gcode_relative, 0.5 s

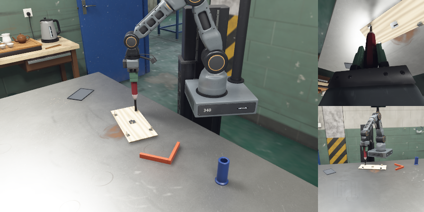R 26 -384 959, -1 0 -100, 100 -6 -1, 28. Base. Camera 1313 -375 1477, -88 8 -47, 9 100 -2

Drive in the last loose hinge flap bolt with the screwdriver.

G91 G1 X-0.1 Y-1.1 Z-1.7 A0.0 B0.0 C0.0 S0.0
